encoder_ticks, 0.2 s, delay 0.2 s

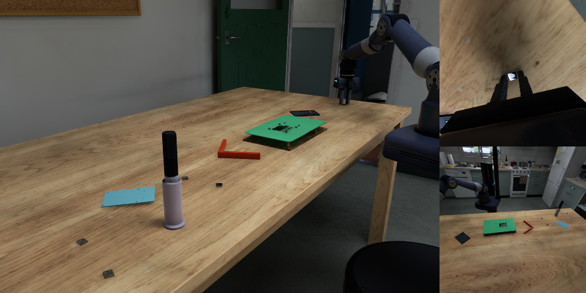R joints 24 71 37 0 72 -5, 650 -260 17, 0 0 -100, -33 -94 0, 25. Torso joints 430. Base. Camera -510 1257 417, 78 -53 -33, -56 -83 -1
2319,2855,2468,2049,2870,1994,25,430,0,0,2048

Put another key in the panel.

2320,2860,2469,2049,2864,1994,25,430,0,0,2048
